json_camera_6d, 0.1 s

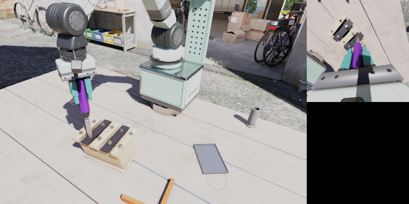R -218 -16 602, -2 85 53, -84 28 -48, 29. Camera 596, 2 -85 -53
{"arm": {"position": [-0.218, -0.016, 0.602], "rotation": [0.550, 0.448, -0.705, -0.835, 0.277, -0.475], "gripper": 0.029}}

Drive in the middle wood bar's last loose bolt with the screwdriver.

{"arm": {"position": [-0.213, -0.024, 0.593], "rotation": [0.550, 0.449, -0.704, -0.835, 0.276, -0.476], "gripper": 0.018}}
